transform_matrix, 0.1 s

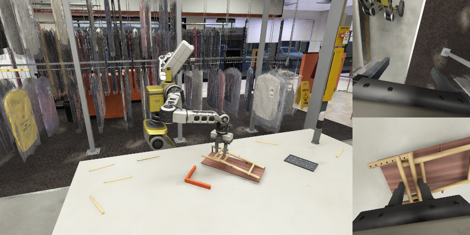R 210 -558 73, 1 0 -100, 65 -76 0, 37. L 361 439 416, 0 0 -100, -1 100 0, 110. Base. Camera -260 -1431 630, 23 91 -34, 97 -25 -2
right matrix: 0.761 0.649 0.009 0.210 0.649 -0.761 0.003 -0.558 0.009 0.004 -1.000 0.073; gripper: 0.037
left matrix: -1.000 -0.008 -0.003 0.361 -0.008 1.000 0.003 0.439 0.003 0.003 -1.000 0.416; gripper: 0.110
base: 0.000 0.000 0.000

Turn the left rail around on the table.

right matrix: 0.761 0.649 0.012 0.210 0.649 -0.761 -0.001 -0.558 0.009 0.008 -1.000 0.073; gripper: 0.000
